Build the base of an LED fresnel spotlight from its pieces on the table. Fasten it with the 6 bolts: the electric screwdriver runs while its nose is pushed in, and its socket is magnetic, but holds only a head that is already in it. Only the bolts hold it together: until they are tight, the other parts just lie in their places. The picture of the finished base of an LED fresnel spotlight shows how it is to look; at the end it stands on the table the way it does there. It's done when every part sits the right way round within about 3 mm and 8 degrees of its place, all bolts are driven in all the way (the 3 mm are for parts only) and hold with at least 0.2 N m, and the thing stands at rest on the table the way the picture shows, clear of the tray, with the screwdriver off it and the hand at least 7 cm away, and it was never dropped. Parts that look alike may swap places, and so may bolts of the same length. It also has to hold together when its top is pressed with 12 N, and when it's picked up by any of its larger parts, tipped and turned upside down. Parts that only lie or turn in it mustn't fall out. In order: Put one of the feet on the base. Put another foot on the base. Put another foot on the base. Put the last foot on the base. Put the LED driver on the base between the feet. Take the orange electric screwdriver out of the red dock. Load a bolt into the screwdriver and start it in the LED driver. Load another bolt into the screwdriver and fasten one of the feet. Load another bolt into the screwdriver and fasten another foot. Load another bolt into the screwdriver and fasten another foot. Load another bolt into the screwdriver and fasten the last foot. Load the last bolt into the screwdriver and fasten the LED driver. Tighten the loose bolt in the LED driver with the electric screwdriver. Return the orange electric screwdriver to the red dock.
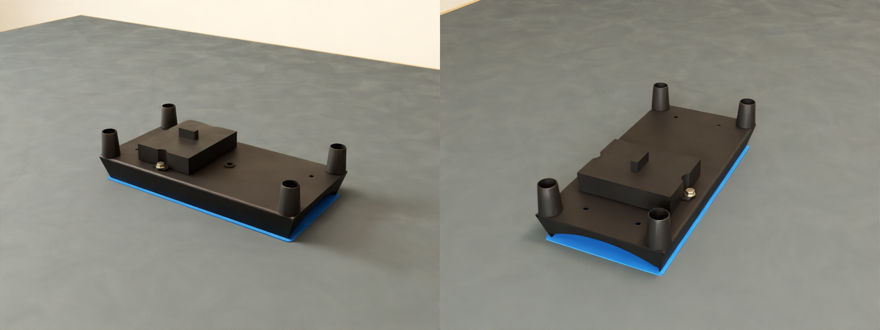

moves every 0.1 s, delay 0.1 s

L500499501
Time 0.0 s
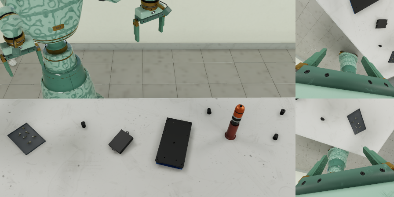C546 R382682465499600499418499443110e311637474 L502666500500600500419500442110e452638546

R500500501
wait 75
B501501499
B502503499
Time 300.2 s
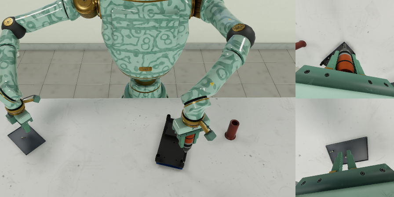C546 R372743437500600500576500435014e365658502 L535704393500600501406500466037e579633449

hold
hold
hold
hold
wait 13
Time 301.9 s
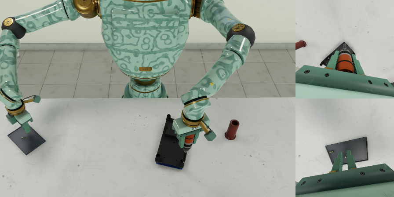C546 R372743436500600500575500434014e365659502 L535704393500600501406500466037e578633449

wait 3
R500500500500502500500 L500500503
R499502498500508500500 L499504507
R498505496500516500500 L499507509
R496507495500524500500 L500510507
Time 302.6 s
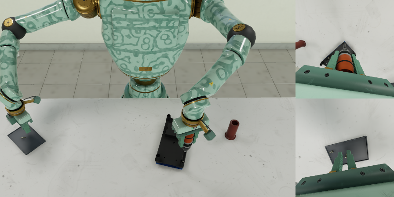C546 R372743436500600500572500430014e365659502 L535705394500600501406500466037e579633449

R495508494500529500503 L500510504
R496507494500528500500 L500508502
R497506495500523500497 L500504501
R498508497500514500500 L500502501
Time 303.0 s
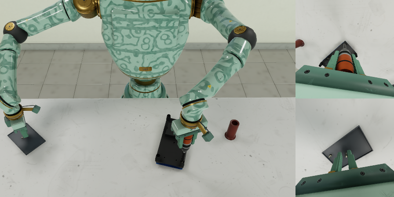C546 R370747433500600500539500408017e367662499 L535710396500600501406500466037e580635449

R499509499500507501500
R500509499
R500507500499500500487
hold
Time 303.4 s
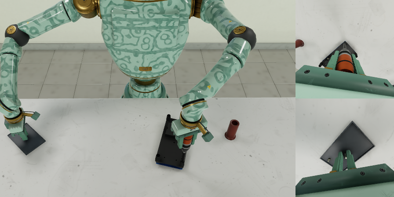C546 R369751432500600500525500403013e368664497 L534710396500600501406500466037e580635449

hold
R500501500
hold
hold
hold
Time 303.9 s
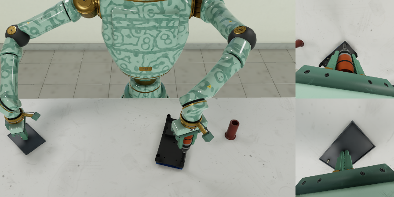C546 R369751432500600499526499403003e368665497 L535710396500600500406500466037e580635449

hold
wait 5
L500500499
L500499498
hold
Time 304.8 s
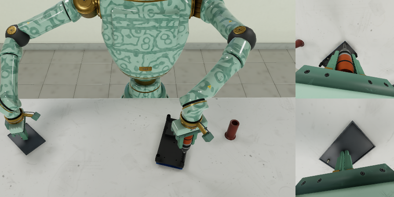C546 R369751432500600500526500403003e368665497 L535710395500600501406500466037e580635449

L500501500
hold
L499499501
hold
